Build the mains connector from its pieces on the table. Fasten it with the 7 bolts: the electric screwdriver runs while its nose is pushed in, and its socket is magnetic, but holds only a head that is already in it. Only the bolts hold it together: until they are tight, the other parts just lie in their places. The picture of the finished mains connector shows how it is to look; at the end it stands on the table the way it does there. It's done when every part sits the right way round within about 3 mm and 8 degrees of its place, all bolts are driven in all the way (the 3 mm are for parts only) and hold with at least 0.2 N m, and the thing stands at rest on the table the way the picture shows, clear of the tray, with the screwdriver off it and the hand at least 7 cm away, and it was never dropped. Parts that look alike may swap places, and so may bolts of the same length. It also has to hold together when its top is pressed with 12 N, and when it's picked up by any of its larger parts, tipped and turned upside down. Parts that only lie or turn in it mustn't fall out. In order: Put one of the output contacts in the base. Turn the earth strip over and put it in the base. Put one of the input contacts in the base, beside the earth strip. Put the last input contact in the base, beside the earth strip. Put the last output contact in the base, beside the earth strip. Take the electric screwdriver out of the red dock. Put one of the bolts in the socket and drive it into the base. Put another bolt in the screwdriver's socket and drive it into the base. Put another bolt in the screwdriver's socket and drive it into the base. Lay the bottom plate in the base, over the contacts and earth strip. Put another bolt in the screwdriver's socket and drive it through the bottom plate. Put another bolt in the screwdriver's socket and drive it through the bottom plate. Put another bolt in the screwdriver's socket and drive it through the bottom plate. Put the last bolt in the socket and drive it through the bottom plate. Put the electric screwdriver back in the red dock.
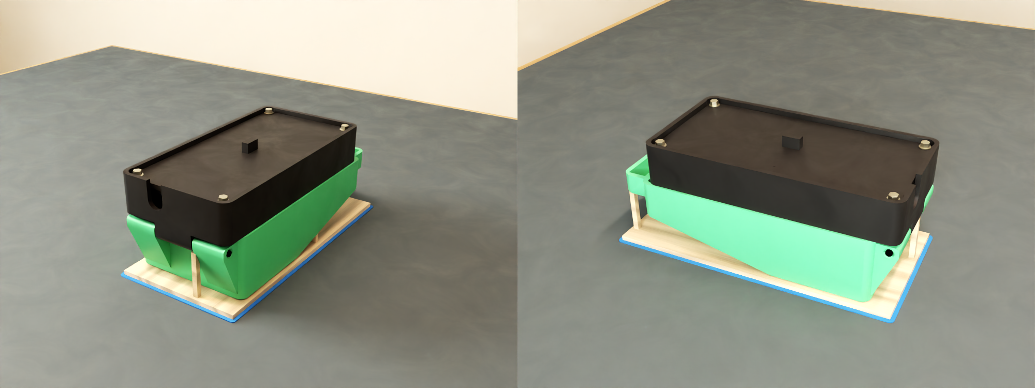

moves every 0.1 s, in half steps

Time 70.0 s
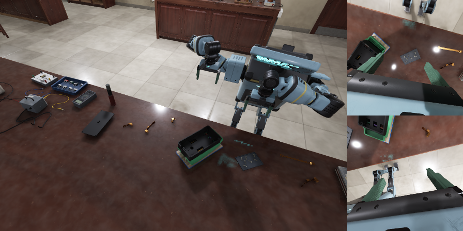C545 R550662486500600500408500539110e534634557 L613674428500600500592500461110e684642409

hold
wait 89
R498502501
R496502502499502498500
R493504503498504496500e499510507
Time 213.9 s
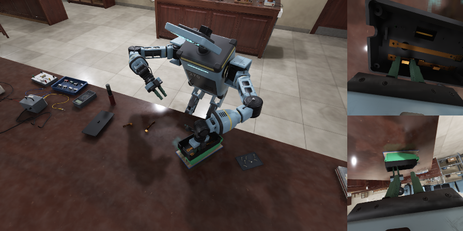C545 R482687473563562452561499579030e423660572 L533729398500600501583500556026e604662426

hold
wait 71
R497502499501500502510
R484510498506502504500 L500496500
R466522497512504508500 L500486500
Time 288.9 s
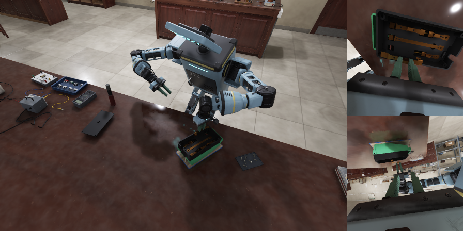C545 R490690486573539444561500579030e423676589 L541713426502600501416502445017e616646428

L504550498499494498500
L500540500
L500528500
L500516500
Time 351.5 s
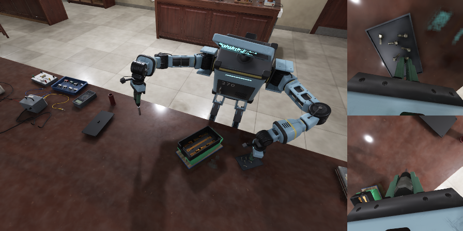C545 R440679455483598489447500585029e476652529 L623749397500600500524500597007e691665417

L500506500
L500504500
L500500500
hold
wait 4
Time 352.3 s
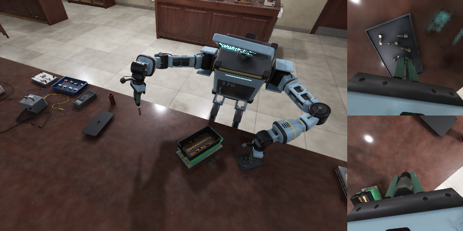C545 R440679455483598489447500585029e476652529 L623749397500600500524500597007e691666417

L502500499500500500493
hold
hold
hold
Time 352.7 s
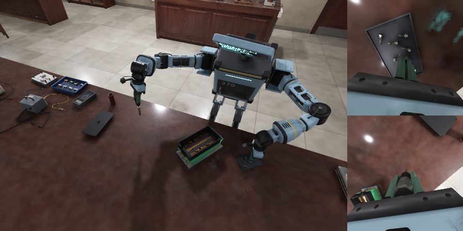C545 R440679455483598489447500585029e476652529 L623749397500600500524500597003e691666417

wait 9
R507498497
R523496493500498500500 L500496500
R546496485500494500500 L500492500
R572498474500492500500 L500484500
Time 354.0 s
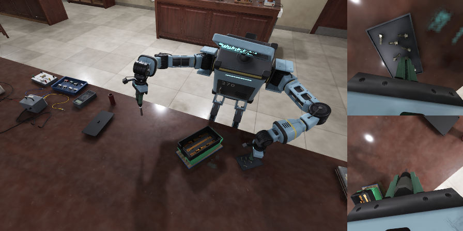C545 R444678454483598489446500584029e476652529 L623749397500600500524500597003e691665417

R590496467502490499500 L500476500
R597492462502488499500 L498464501501500502500
R597490462499488498500 L496460502503500507500
R597490463499488498500 L490460502505502513500
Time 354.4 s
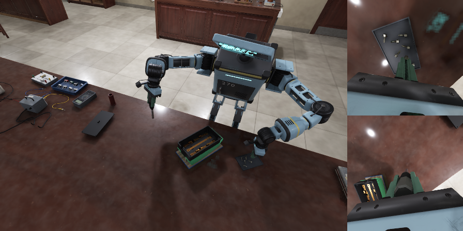C545 R465677445484598488439500579029e477652524 L622742397498600501524500597003e694663418

R598490465500488500500 L484466502508502518500
R597492463500488500500 L479474502511504526500
R597494463501488497500e519480462 L477478501513504531500
R598496465501490497500e521470463 L474480500513504536500
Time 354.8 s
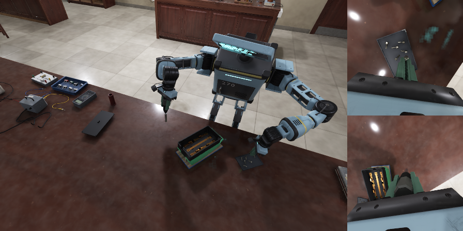C545 R487676437486598487432500574029e481650515 L618735398480598509526497596003e699663419

R597496468500490500500 L472482501513504536500
R597500468500488500500 L473486503513504536500
R599494467500488500500 L472480501514504538500
R600490465500488500500e538468451 L472476501515504541500
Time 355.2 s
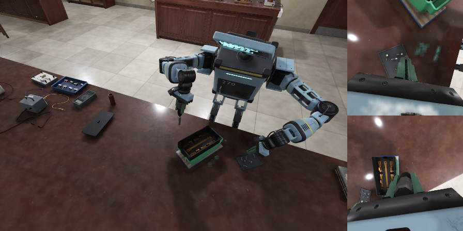C545 R505676431487598486427500568029e487647505 L612732398458589518530495595003e704667422

R600490465500488500500 L472474501515502541500e521538509
R595490467499490498500e545476453 L472474501512502538500
R591496468500490500500 L474480505511504537500
R592484466498488501500 L474470500512504538500
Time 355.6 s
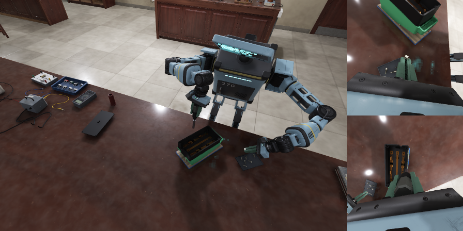C545 R529674422488598485421500562029e497641494 L606726398432568529535495594003e707676423

R597494463500488500500 L477476501512502538500e499530509
R599496463499490498500 L476478499511502537500
R599494463497488499500 L475476497511502537500
R598492465498488501500 L477478501511502537500
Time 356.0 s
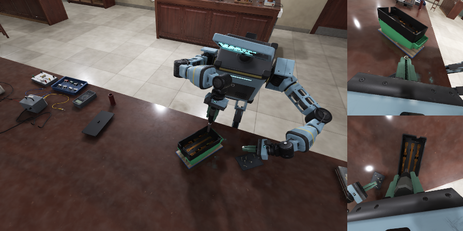C545 R550673414490598483416500554029e511639482 L600720398417544535538496593003e706683425

R598488465498488501500 L476474499511502537500
R600492465500488500500 L478476500510500535500
R597496463500488500500 L475482502510500528500
R597494463498490501500 L470486506507500523500
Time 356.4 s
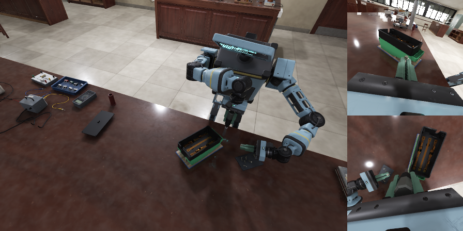C545 R572672406491598483412500547029e530637473 L595716398410519538539499592003e702692427

R588496467498490501500 L470490511504500516500
R572502474498492501500 L476496510501500508500
R549506482497494499500 L482500510
R524510490 L486502508
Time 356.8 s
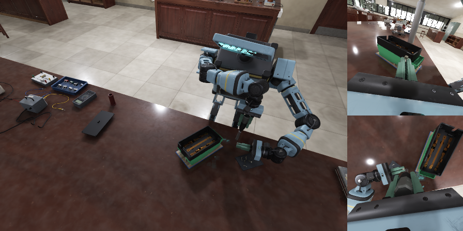C545 R588672400492598481409500541029e546637469 L590714400409511539539500592003e699696427

R507508497 L491502504
R500504500500500500500
hold
hold
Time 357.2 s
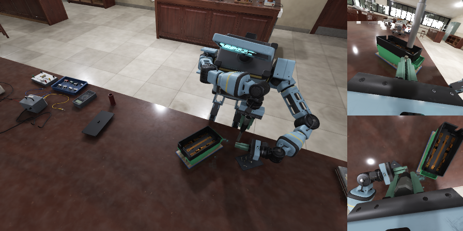C545 R589673399492598481409500541029e547638469 L589714401409512539539500592003e698696427

hold
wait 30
R502504499
R502514499
R502520499
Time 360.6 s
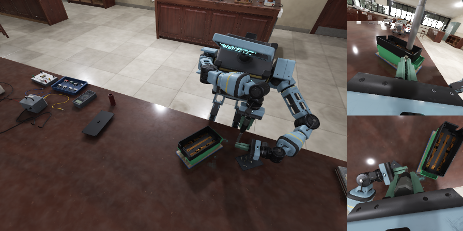C545 R589675399492598481409500541029e547638468 L589714401409512539539500592003e698696427

R502520499
R502516499
R500510500
R500506500
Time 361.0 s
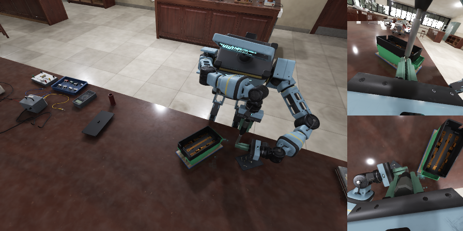C545 R589679399492598481409500541029e546640468 L589714401409512539539500592003e698696427

R500506500
R501506502
R501506502
R501506502
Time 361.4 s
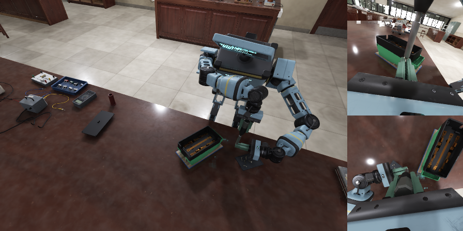C545 R589680399492598481409500541029e546641468 L589715401409512539539500592003e698696427

R498508501
R498508501 L500494500
R498508501
hold
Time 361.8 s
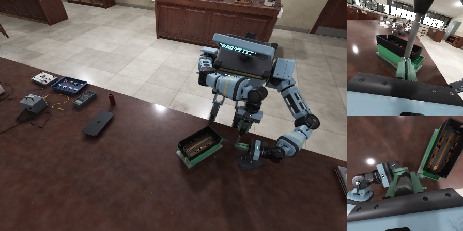C545 R589681399492598481409501541029e545641468 L589715401409513539539500592003e698696427

R501508502 L500494500
hold
hold
hold
